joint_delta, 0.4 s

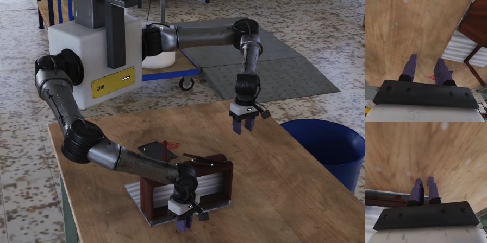R joints 80 27 -107 75 87 -67 -129, 598 -172 51, 0 1 -100, -3 -100 -1, 14. L joints 98 49 -108 107 92 -77 -141, 505 245 204, 0 0 -100, -31 -95 0, 42. Torso joints 321. Base. Camera 1549 -1257 1174, -59 66 -46, 74 67 2

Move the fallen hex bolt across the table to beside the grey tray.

R496500499502496503503500 B500500500
